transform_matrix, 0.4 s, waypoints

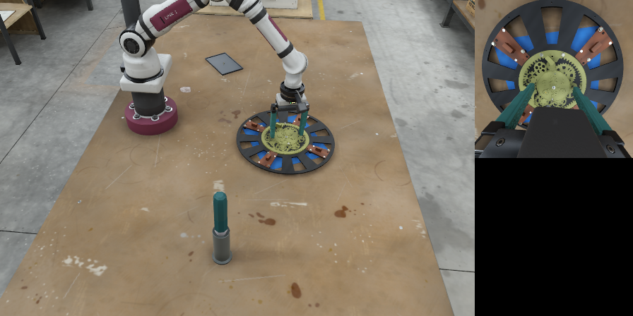R 450 -64 794, 0 0 -100, 97 23 0, 80. Camera 385 -996 1563, -7 72 -69, 100 10 0
matrix: -0.230 0.973 -0.003 0.450 0.973 0.230 0.002 -0.064 0.003 -0.002 -1.000 0.794; gripper: 0.080

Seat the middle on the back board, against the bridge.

matrix: -0.233 0.972 -0.003 0.450 0.972 0.233 0.002 -0.064 0.003 -0.003 -1.000 0.784
